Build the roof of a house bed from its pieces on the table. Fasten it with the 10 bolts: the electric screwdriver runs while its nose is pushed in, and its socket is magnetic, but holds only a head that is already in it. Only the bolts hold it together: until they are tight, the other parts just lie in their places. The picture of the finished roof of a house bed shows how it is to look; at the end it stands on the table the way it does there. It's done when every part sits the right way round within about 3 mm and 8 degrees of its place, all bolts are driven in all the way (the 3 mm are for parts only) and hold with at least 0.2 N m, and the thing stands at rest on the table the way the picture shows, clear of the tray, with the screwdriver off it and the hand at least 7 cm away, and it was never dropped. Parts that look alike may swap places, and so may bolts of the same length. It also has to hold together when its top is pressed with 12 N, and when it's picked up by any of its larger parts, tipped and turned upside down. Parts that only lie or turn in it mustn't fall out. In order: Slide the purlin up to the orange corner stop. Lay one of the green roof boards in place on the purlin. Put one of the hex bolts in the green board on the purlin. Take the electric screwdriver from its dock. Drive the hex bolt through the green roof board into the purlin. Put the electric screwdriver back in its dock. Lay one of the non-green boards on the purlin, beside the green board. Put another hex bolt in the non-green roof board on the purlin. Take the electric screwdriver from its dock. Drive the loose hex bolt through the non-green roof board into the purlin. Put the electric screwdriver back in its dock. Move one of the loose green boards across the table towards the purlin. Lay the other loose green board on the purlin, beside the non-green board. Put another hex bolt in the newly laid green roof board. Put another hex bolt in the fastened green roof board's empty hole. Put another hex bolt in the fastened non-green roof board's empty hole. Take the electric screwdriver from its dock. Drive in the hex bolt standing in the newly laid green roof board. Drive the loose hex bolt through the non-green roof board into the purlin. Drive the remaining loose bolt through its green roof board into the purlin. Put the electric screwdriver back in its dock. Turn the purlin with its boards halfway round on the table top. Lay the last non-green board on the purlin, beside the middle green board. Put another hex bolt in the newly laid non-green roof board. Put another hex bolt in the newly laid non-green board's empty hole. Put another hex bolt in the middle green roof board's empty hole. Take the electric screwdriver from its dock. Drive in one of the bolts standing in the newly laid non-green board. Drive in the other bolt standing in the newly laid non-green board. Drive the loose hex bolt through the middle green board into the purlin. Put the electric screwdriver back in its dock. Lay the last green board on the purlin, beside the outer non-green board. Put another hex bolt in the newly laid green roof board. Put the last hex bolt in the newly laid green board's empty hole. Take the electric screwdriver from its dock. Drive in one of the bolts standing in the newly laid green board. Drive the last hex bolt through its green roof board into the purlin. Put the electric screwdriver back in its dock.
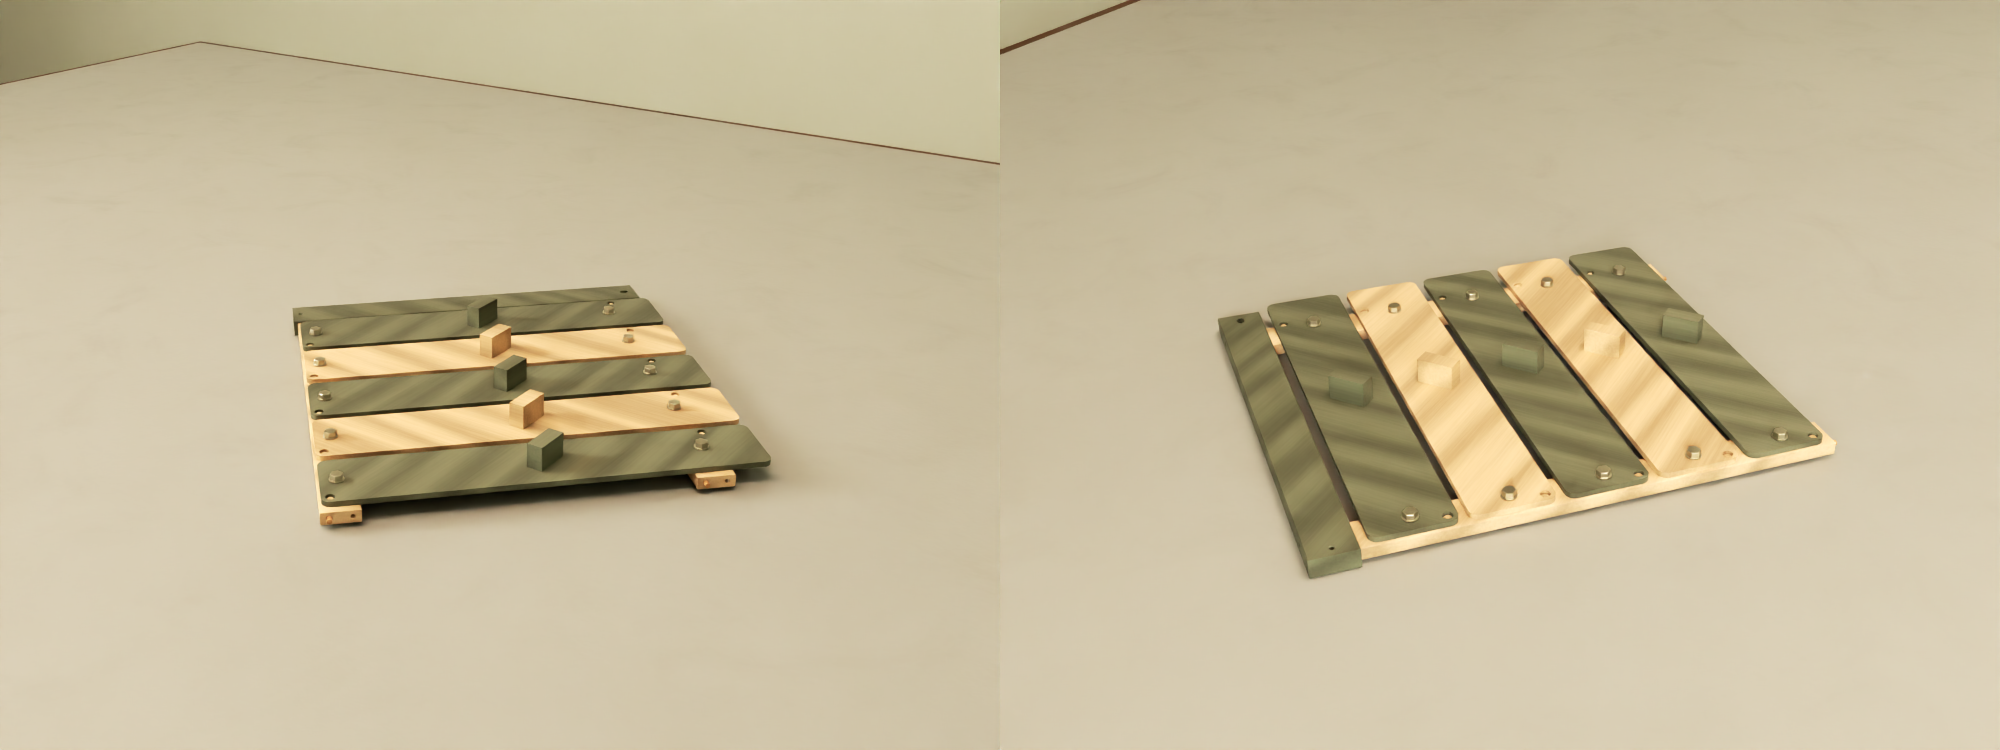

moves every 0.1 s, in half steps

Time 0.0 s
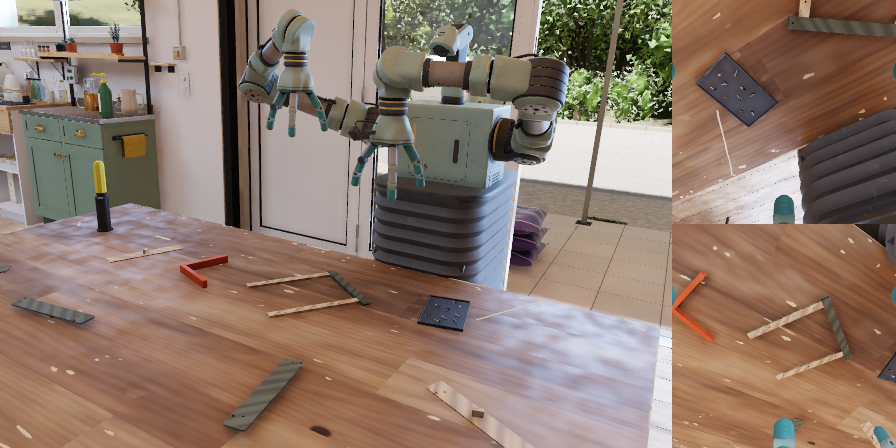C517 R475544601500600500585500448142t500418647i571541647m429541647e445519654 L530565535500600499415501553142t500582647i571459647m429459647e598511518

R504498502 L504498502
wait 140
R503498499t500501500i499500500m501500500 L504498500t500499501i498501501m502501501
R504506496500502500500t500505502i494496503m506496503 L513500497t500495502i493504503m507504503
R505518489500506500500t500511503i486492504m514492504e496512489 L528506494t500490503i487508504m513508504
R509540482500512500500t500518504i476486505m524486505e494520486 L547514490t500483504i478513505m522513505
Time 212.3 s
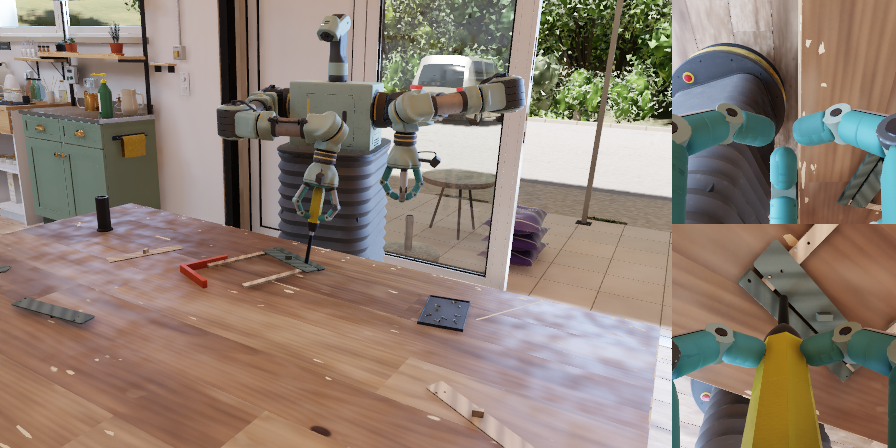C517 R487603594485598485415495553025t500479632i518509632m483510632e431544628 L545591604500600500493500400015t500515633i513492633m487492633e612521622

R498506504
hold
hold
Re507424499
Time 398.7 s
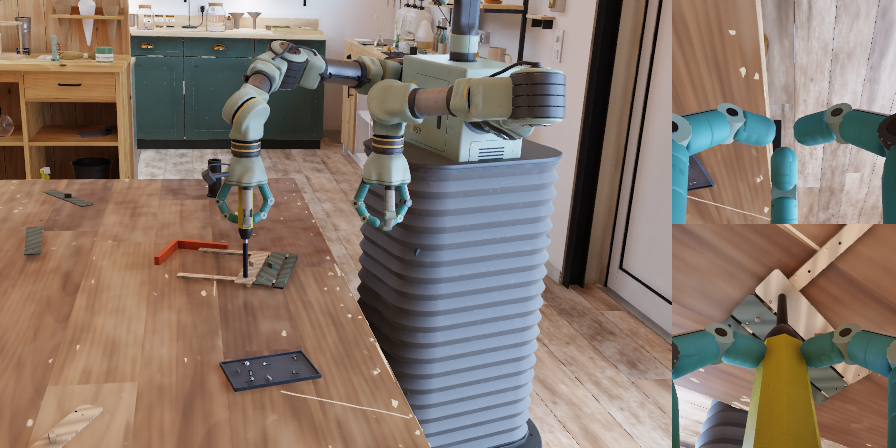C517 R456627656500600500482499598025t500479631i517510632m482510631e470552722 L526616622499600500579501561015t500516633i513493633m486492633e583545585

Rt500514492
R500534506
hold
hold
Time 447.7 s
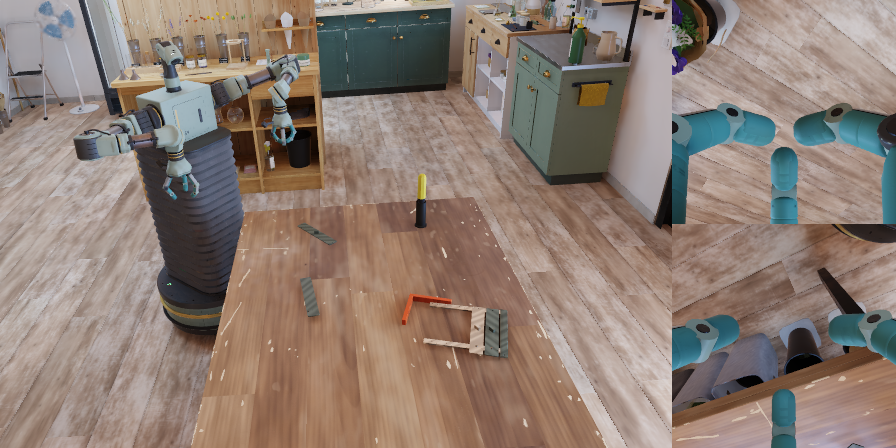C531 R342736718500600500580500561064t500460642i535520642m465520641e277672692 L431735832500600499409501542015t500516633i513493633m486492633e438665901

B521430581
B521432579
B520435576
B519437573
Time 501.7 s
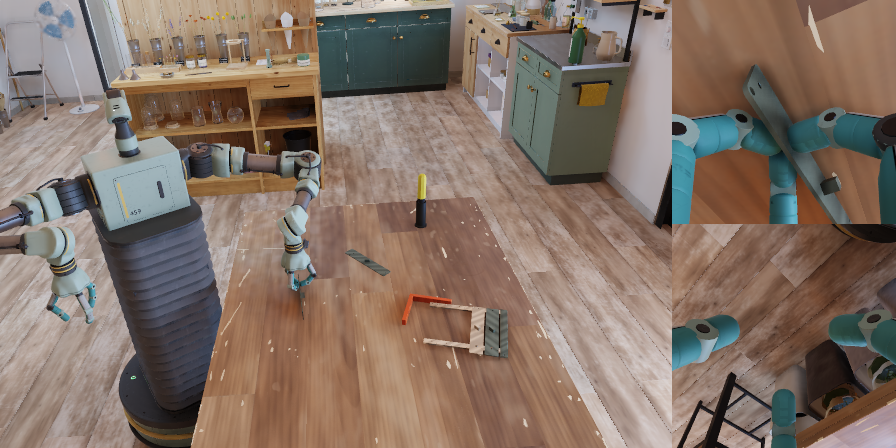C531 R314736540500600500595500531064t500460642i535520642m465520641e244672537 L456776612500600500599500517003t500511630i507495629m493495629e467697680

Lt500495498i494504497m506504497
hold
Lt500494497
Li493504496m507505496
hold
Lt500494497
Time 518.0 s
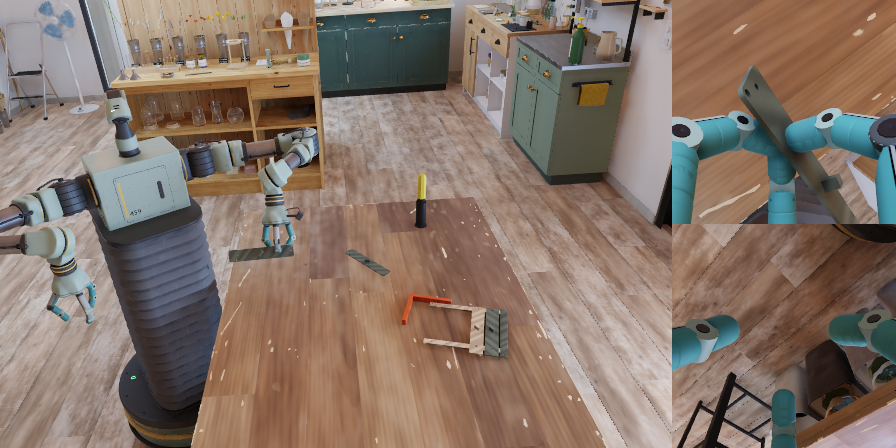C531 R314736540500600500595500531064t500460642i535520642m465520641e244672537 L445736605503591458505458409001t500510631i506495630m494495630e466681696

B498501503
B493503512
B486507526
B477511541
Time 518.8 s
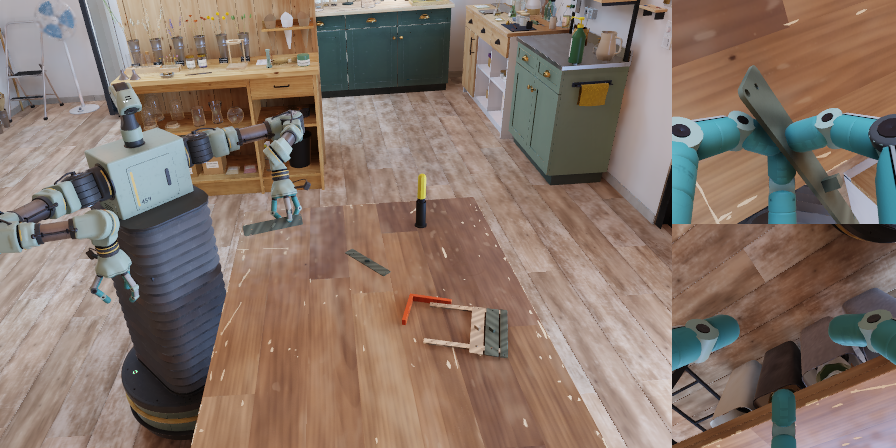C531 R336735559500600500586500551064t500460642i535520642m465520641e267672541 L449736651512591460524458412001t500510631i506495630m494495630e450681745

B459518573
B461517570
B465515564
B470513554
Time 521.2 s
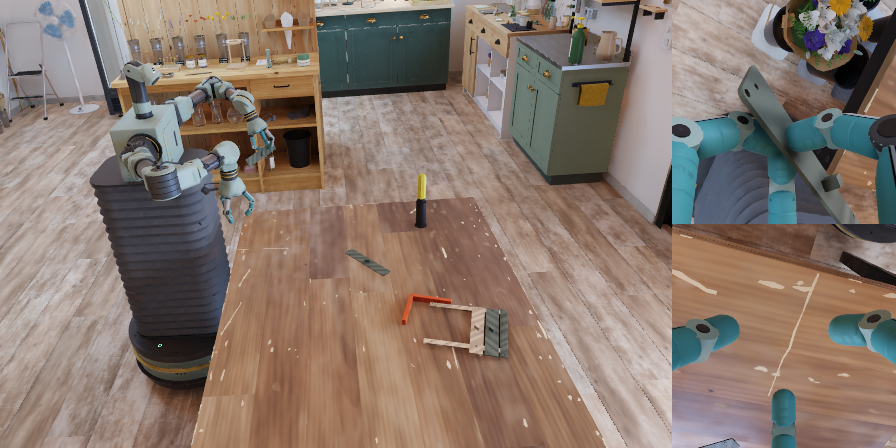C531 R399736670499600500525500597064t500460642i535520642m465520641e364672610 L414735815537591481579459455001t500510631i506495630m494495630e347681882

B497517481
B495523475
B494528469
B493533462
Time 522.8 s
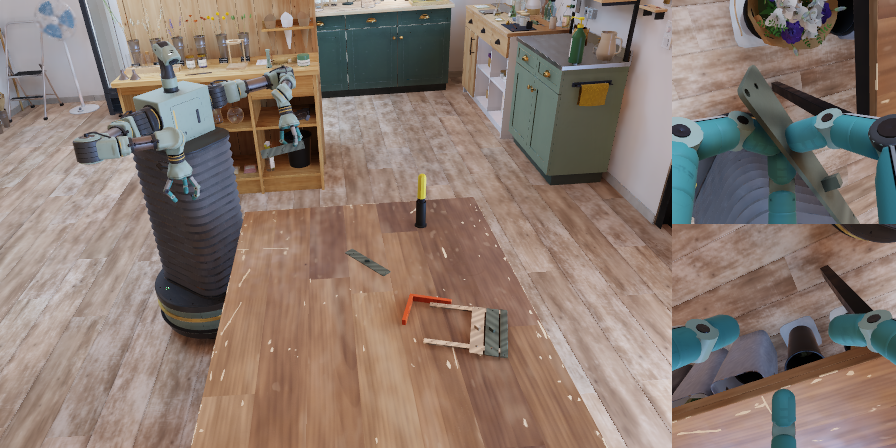C531 R343736714500600500580500560064t500460642i535520642m465520641e280672684 L444736819517591462534458416001t500510631i506495630m494495630e430681912

B489574417
B489575417
B489574418
B489573419
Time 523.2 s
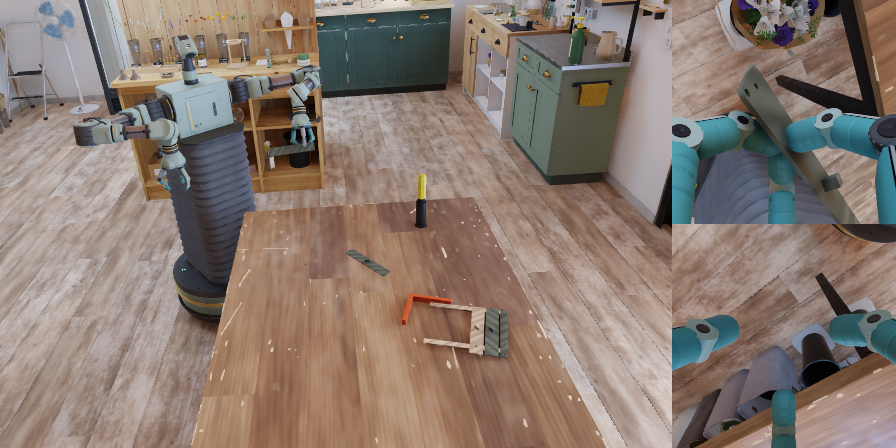C531 R331735738500600500592500539064t500460642i535520642m465520641e263672724 L456736815507591459513458410001t500510631i506495630m494495630e465681908

B489571420
B489570422
B489567425
B490565428
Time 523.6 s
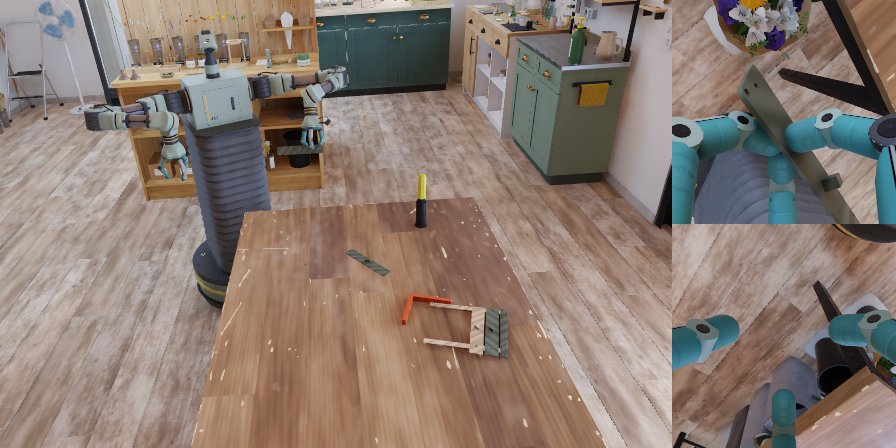C531 R326735763500600500599500517064t500460642i535520642m465520641e257672765 L465736809497591458492458409001t500510631i506495630m494495630e495681897

B490561432
B490558435
B491554439
B492550444
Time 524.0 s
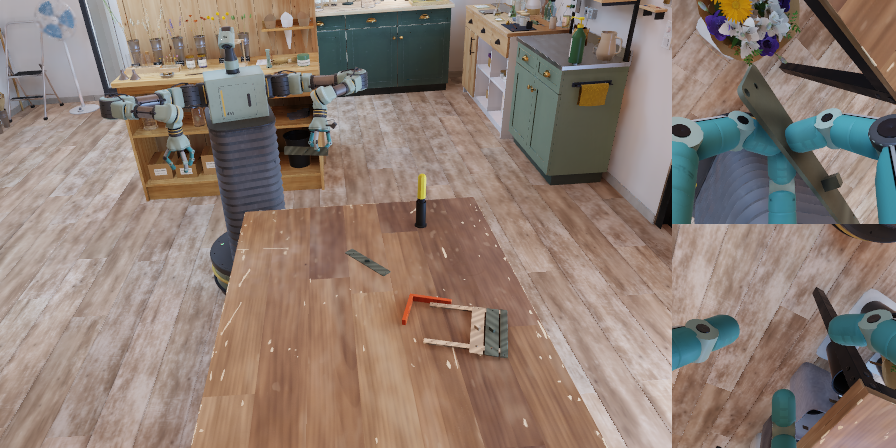C531 R326735783500600500600500498064t500460642i535520642m465520641e258672800 L471736802489591460475458413001t500510631i506495630m494495630e518681883

B492545450
B492540455
B493535460
B494530466
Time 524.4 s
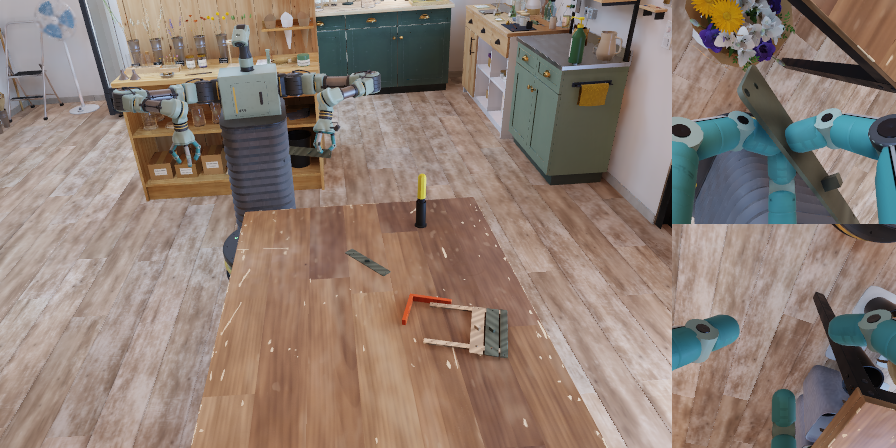C531 R329735797500600500599500485064t500460642i535520642m465520641e264672824 L475736797484591461464458417001t500510631i506495630m494495630e533681870

B495525473
B496519479
B497513485
B499507492
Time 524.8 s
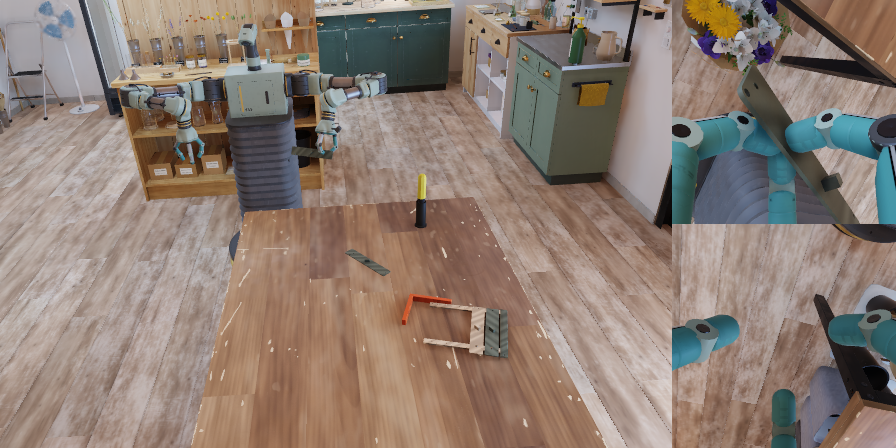C531 R330735803500600501598500479064t500460642i535520642m465520641e268672835 L476736794482591462459458419001t500510631i506495630m494495630e539681863

B500503497
B500504500
B500509501
B500514501
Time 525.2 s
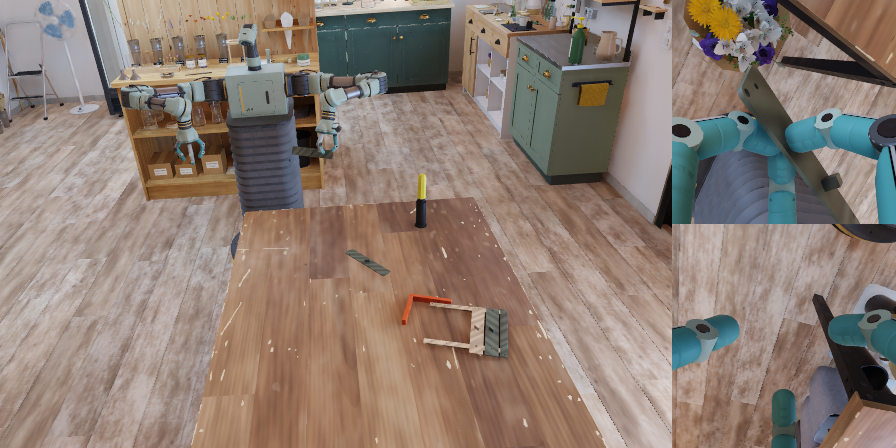C531 R332736803500600501598500479064t500460642i535520642m465520641e270672836 L477735794483591462459459419001t500510631i506495630m494495630e541681863

B500519500
B500525500
B500530500
B500534500
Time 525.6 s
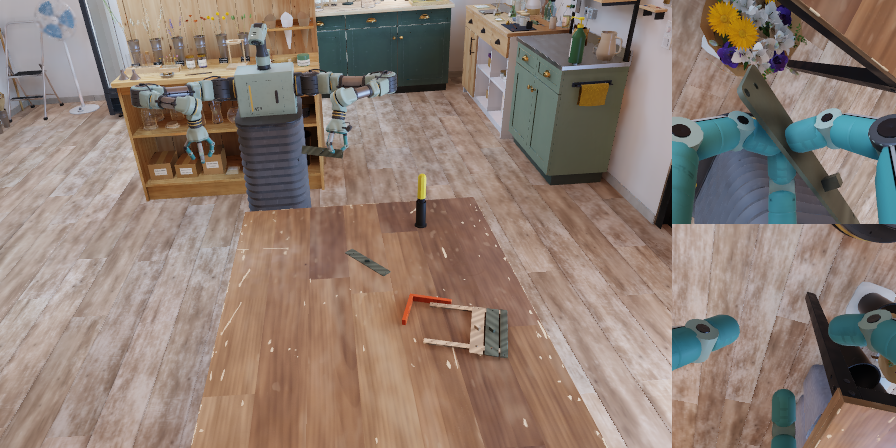C531 R344736803500600501598500479064t500460642i535520642m465520641e280672836 L489736795482591462459458419001t500510631i506495630m494495630e551681864

B500538501
B500542501
B500547500
B500551500
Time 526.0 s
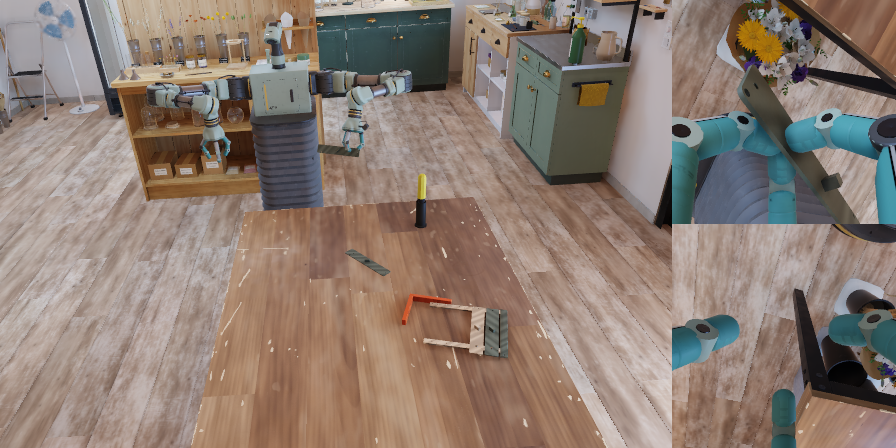C531 R362736804500600501598500479064t500460642i535520642m465520641e298672837 L508735796482591462459459419001t500510631i506495630m494495630e569681865

B500554501
B500558501
B500561501
B500564501
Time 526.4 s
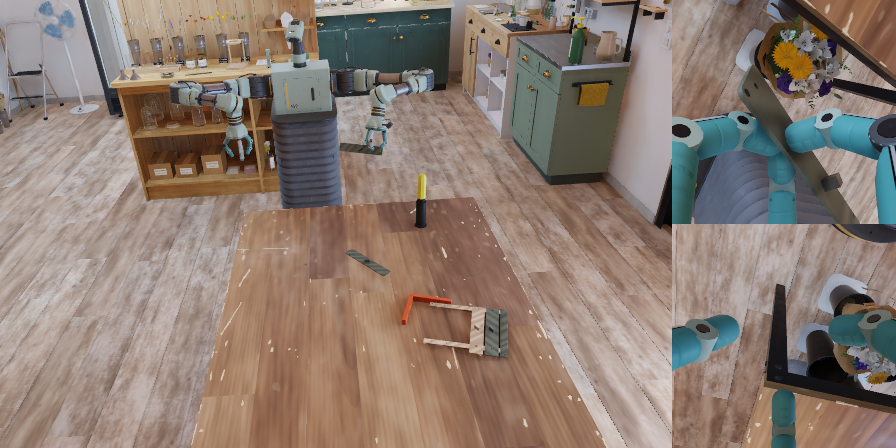C531 R388736805500600501598500480064t500460642i535520642m465520641e322672838 L534736798482591462459458419001t500510631i506495630m494495630e594681866

B500566501
B500568500
B500570500
B500571501
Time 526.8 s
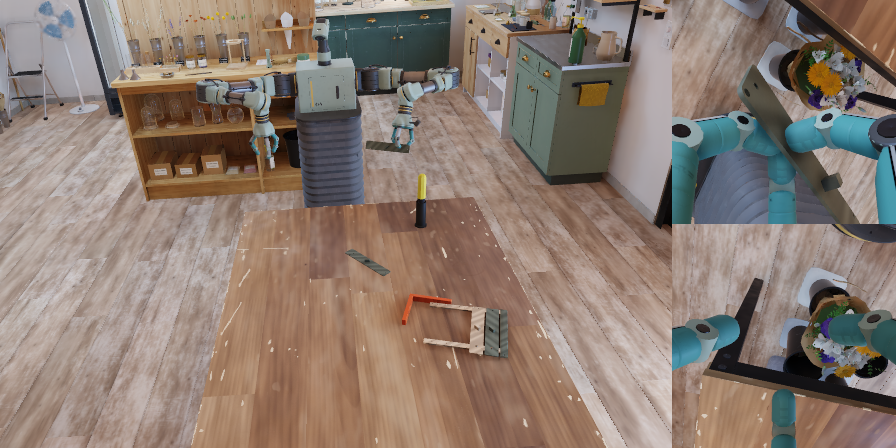C531 R417736807500600501598500480064t500460642i535520642m465520641e351672839 L563736799482591462459458419001t500510631i506495630m494495630e623681868

B500572501
B500573501
B500574501
B500574501
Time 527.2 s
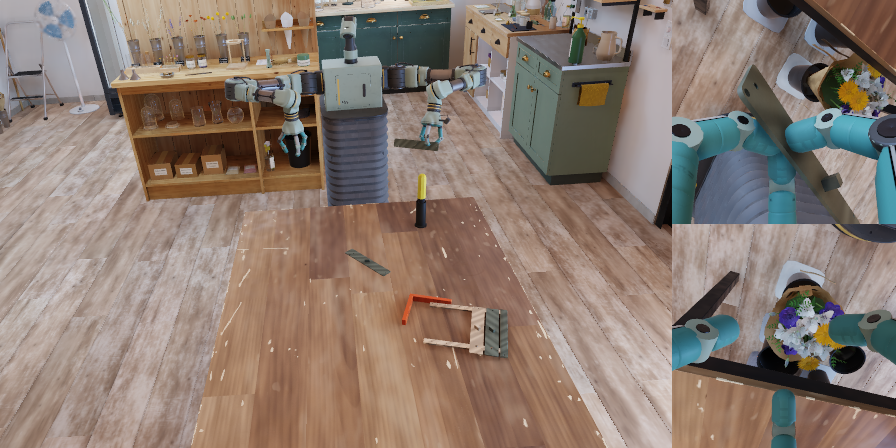C531 R449736808500600501598500480064t500460642i535520642m465520641e383672841 L595736801482591462460458419001t500510631i506495630m494495630e654681870

B500573501
B500572501
B500571501
B500570500
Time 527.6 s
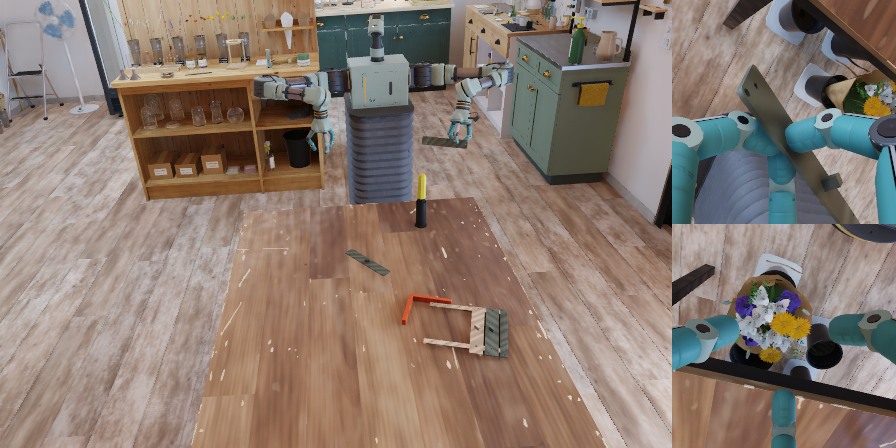C531 R480736810500600501598500480064t500460642i535520642m465520641e414672842 L626736804482591462460458418001t500510631i506495630m494495630e685681873

B500568500
B499566501
B499564501
B500561501
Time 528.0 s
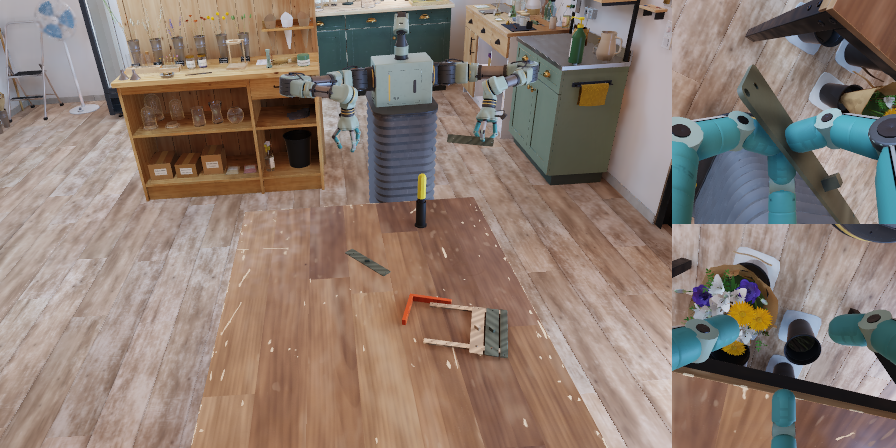C531 R509735812500600501598500481064t500460642i535520642m465520641e443672844 L655736806482591462460458418001t500510631i506495630m494495630e714681875

B500557501
B500554501
B500551500
B500547500
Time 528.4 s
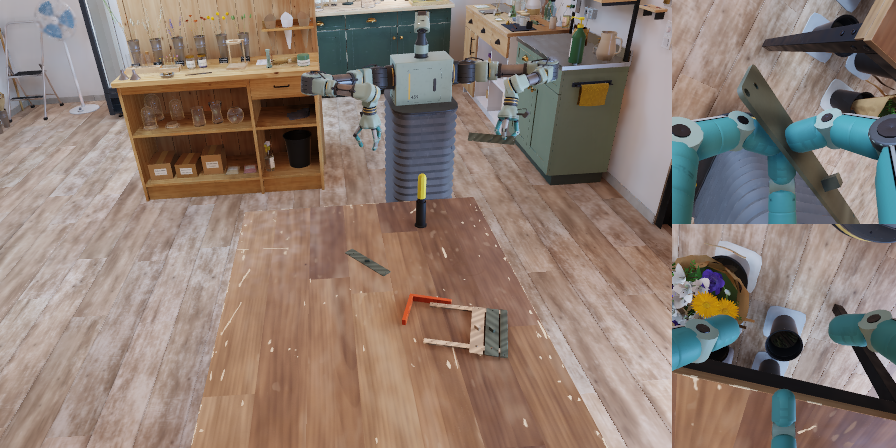C531 R531736813500600501598500481064t500460642i535520642m465520641e466672845 L677736807483591462460458418001t500510631i506495630m494495630e737681876

B500542500
B500538501
B500534501
B500529500
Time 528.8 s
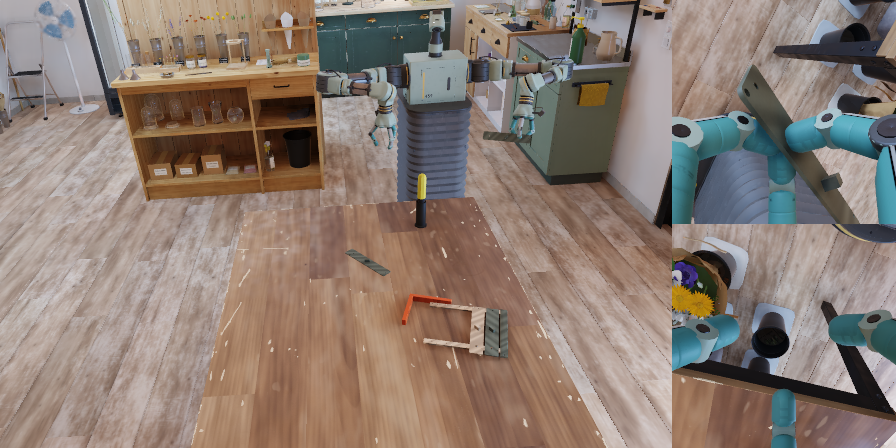C531 R547735814500600501598500481064t500460642i535520642m465520641e483672846 L693736808483591462460458418001t500510631i506495630m494495630e754681878

B500524500
B500519500
B500514500
B500509500
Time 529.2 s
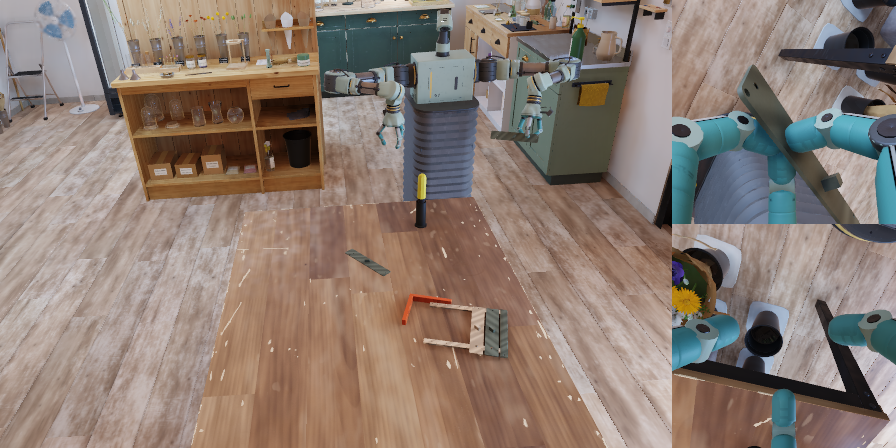C531 R555735815500600501598500481064t500460642i535520642m465520641e492672847 L701736809483591462460458418001t500510631i506495630m494495630e763681878

hold
B501503497
B502507492
B503513485
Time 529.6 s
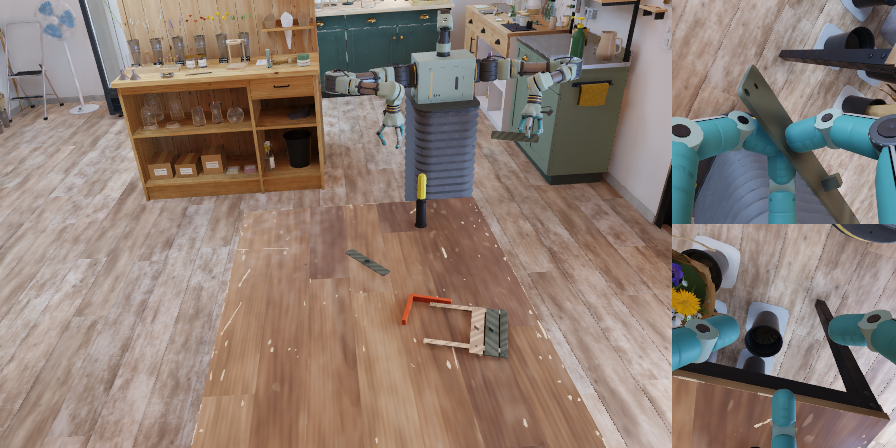C531 R555736815500600501598500480064t500460642i535520642m465520641e493672848 L701735808483591462459458419001t500510631i506495630m494495630e765681877

B505519478
B507524471
B508530465
B509535460
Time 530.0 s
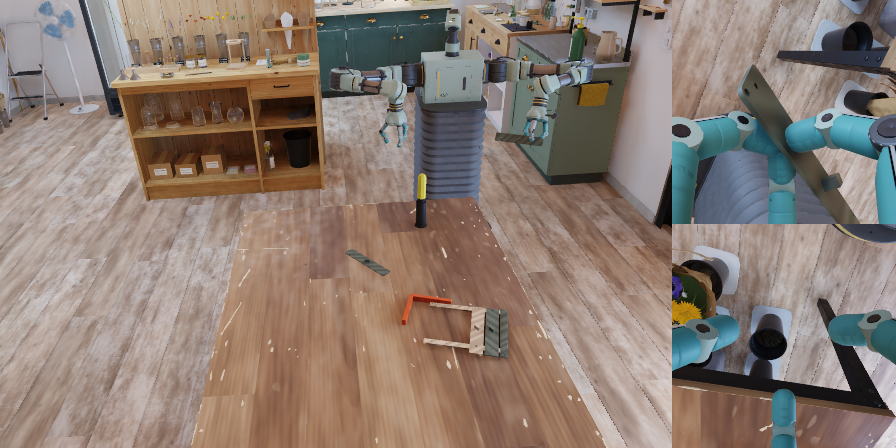C531 R558736819500600501596500471064t500460642i535520642m465520641e499672856 L703736798479591464452458423001t500510631i506495630m494495630e771681863

B511540454
B512544448
B514549442
B516553438
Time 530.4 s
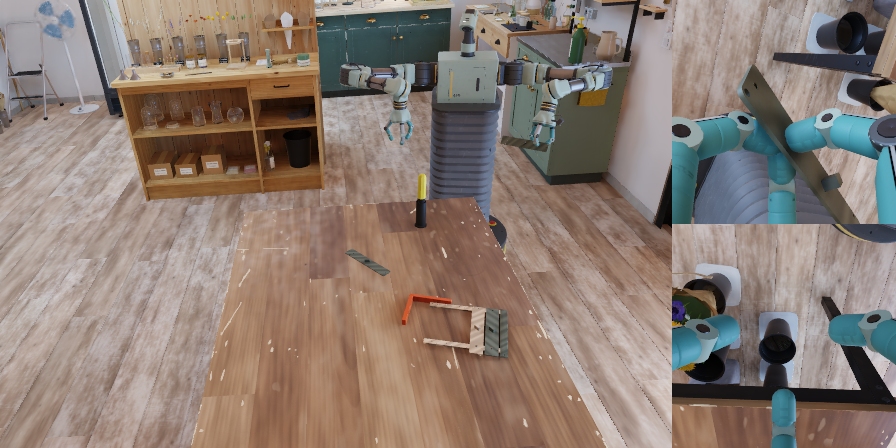C531 R564736826500600500590500456064t500460642i535520642m465520641e511672871 L703735782473591468440458432001t500510631i506495630m494495630e781681836

B517557434
B518560430
B519563426
B520565423
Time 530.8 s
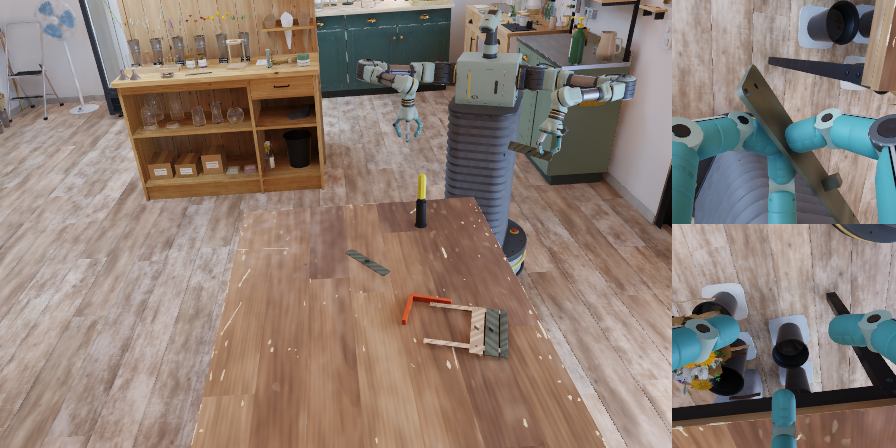C531 R574736833500600500578500438064t500460642i535520642m465520641e530672887 L701736760467591474427458446001t500509631i506495630m494495630e788681798

B521567421
B521569419
B522570417
B522571416
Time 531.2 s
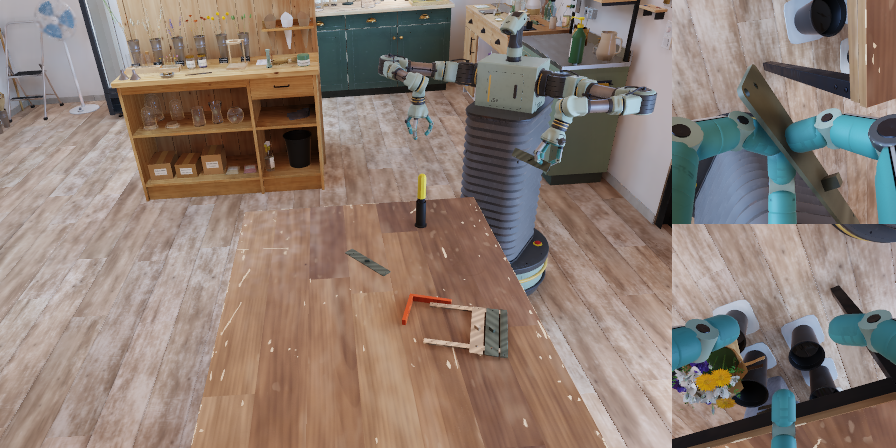C531 R586735838500600500561500421064t500460642i535520642m465520641e557672901 L692736737462591483416458465001t500509631i506495630m494495630e785681753

B523571416
B523571416
B522571416
B521570418
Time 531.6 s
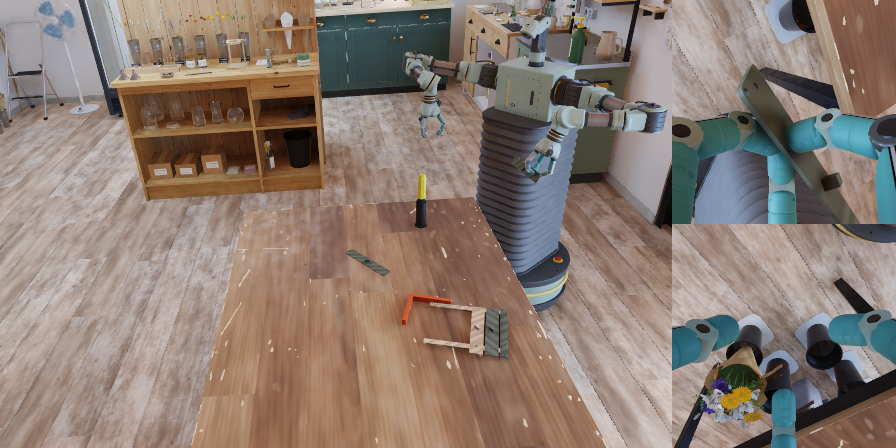C531 R600736839500600500539500408064t500460642i535520642m465520641e587672909 L677736715459591493410458487001t500509631i506495630m494495630e771681708

B521568420
B521566422
B520564425
B518561428
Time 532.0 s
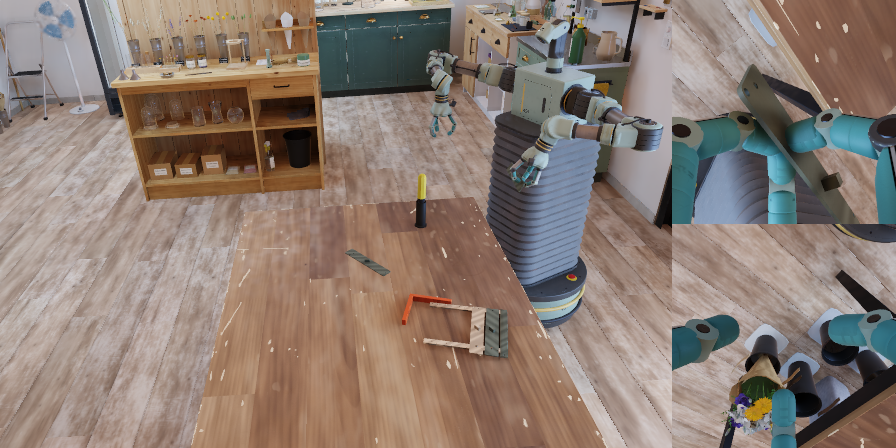C531 R612735838500600500517500401064t500460642i535520642m465520641e616672909 L659736700458591503409458508001t500509631i506495630m494495630e749681670

B517558432
B516554436
B515550440
B514546445
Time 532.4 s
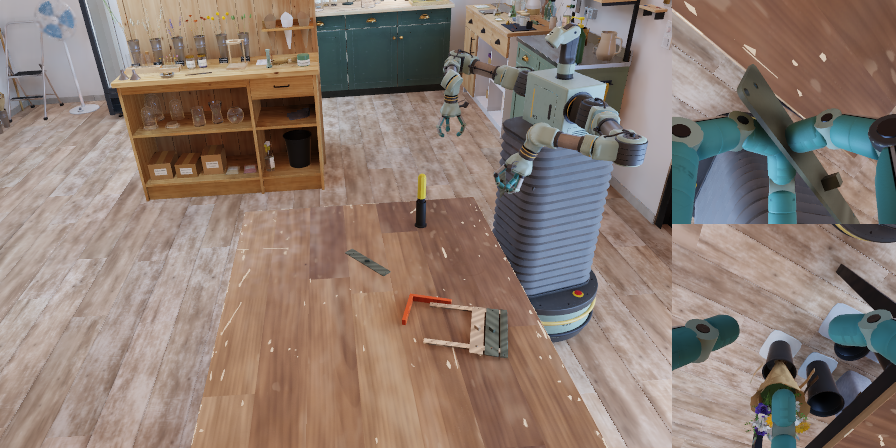C531 R622735835500600500498500400064t500460642i535520642m465520641e640672904 L642736691460591511413458525001t500509631i506495630m494495630e724681644

B512542451
B510537457
B508532463
B507527469
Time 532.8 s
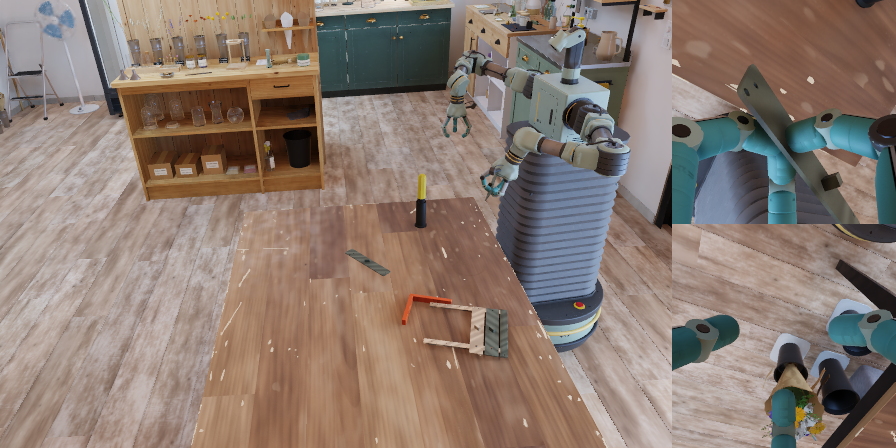C531 R628735832501600500486500401064t500460642i535520642m465520641e655672897 L630736686461591515416458535001t500509631i506495630m494495630e704681629

B505522475
B504516481
B503510488
hold
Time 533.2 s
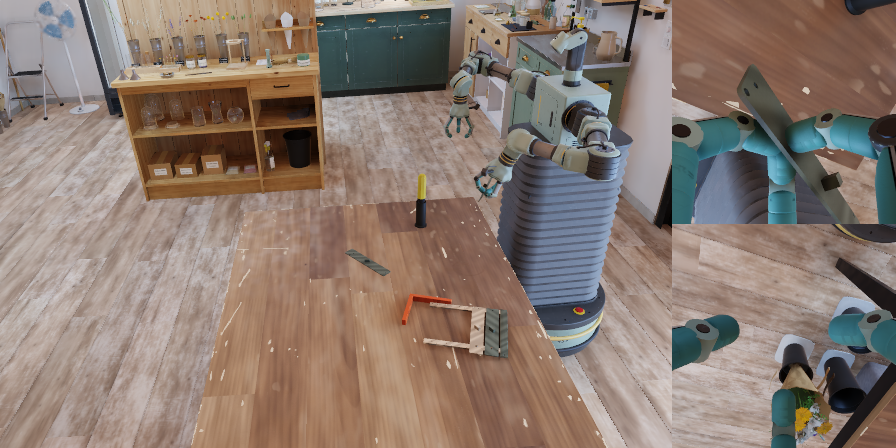C531 R630735831501600500481500402064t500460642i535520642m465520641e662672894 L625736685462591517418458539001t500509631i506495630m494495630e695681623

hold
hold
hold
hold
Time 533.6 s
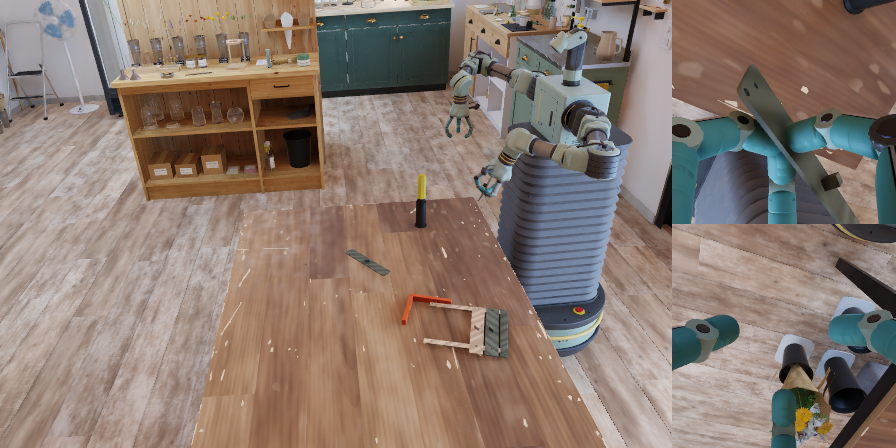C531 R630736831501600500481500402064t500460642i535520642m465520641e662672894 L625735685462591517418458540001t500509631i506495630m494495630e694681623

hold
hold
hold
hold
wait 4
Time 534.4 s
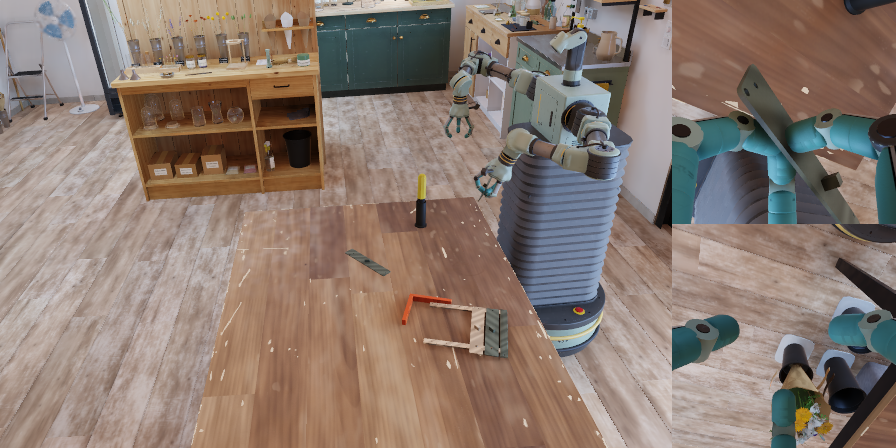C531 R630736831501600500481500402064t500460642i535520642m465520641e661672894 L625736685462591517418458539001t500509631i506495630m494495630e694681623

B500502500
B502506501
B504512502
B505518503
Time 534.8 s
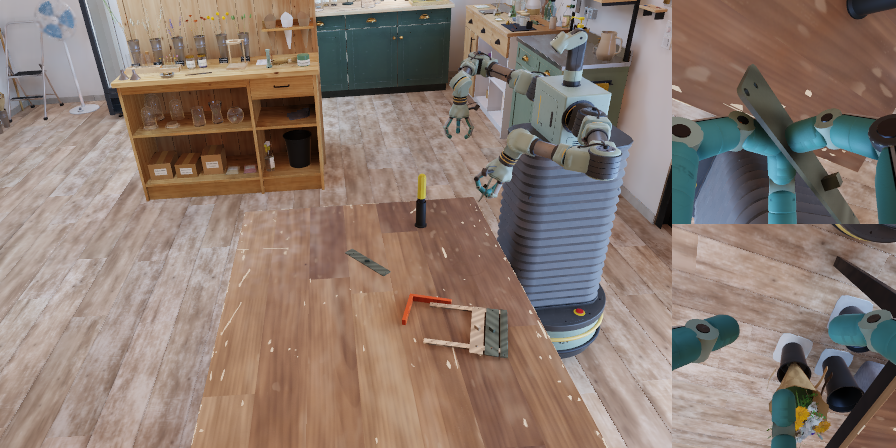C531 R629736828501600500482500402064t500460642i535520642m465520641e661672891 L624735682462591517418458539001t500509631i506495630m494495630e694681620

B507525504
B509531505
B510536506
B511541507
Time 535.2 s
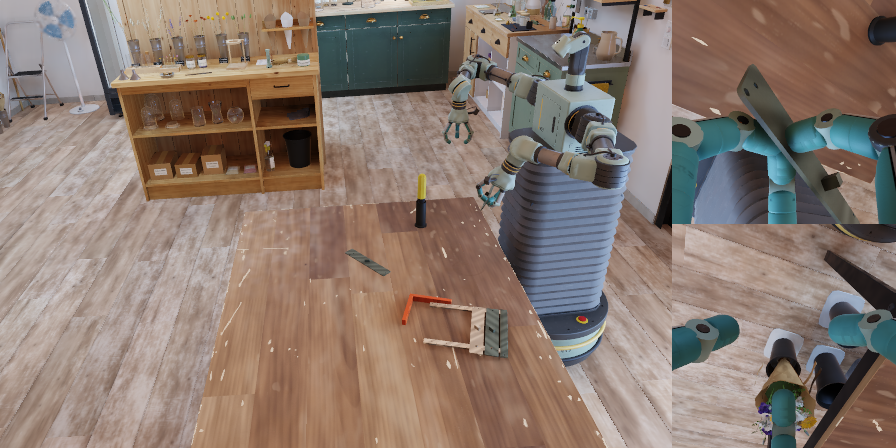C531 R625736812501600500483500401064t500460642i535520642m465520641e656672877 L623736666462591516417459538001t500509631i506495630m494495630e694681607

B513546507
B514551508
B515555509
B517559510
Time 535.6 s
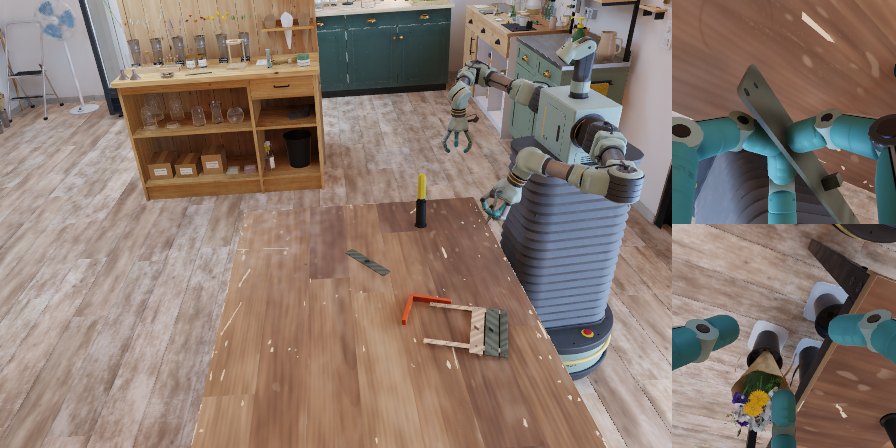C531 R620736787501600500486500401064t500460642i535520642m465520641e649672854 L621736641461591515416458536001t500509631i506495630m494495630e693681585

B518563510
B518566511
B518568511
B519569511
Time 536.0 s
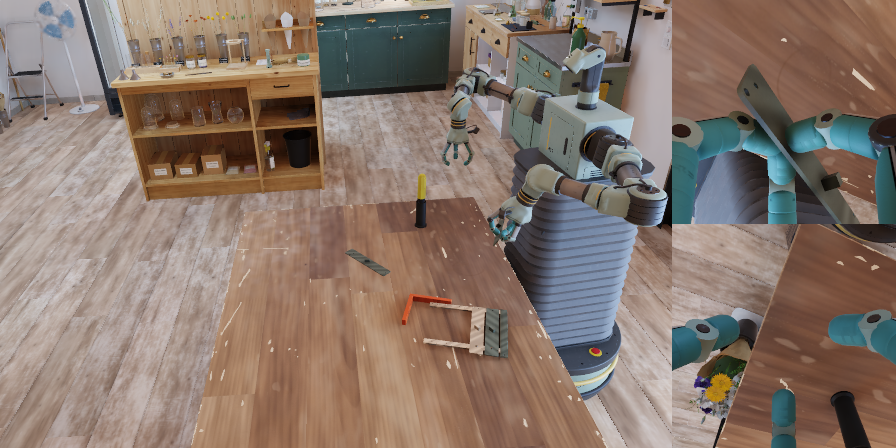C531 R613736754501600500489500401064t500460642i535520642m465520641e641672823 L619736608461591514415458533001t500509631i506495630m494495630e694681555

B520571511
B520572512
B519572512
B519571512
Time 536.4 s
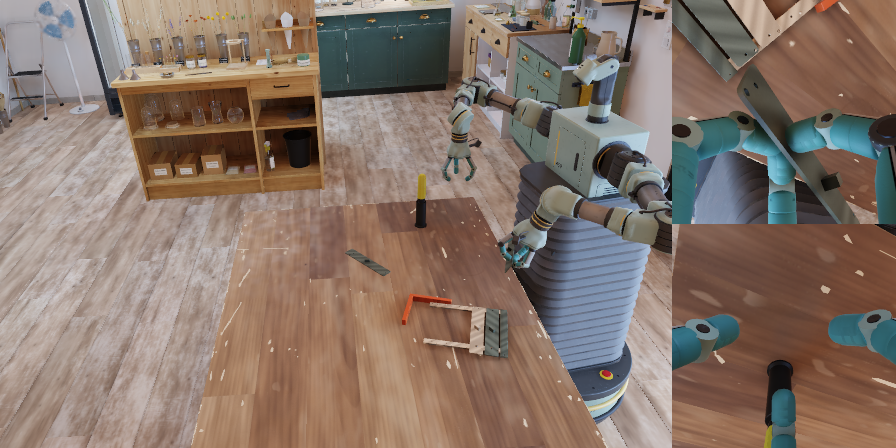C531 R608736719501600500492500400064t500460642i535520642m465520641e633672789 L619736573460591513414458530001t500509631i506495630m494495630e695681523

B520571512
B519569511
B518567511
B518565511
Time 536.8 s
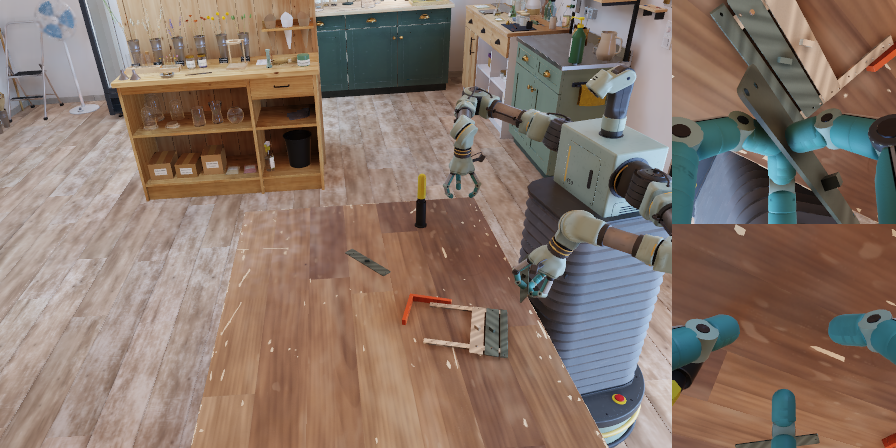C531 R604736685501600500496500400064t500460642i535520642m465520641e627672756 L620736540460591512413458527001t500509631i506495630m494495630e697681492

B518562510
B516558509
B515555509
B514551508
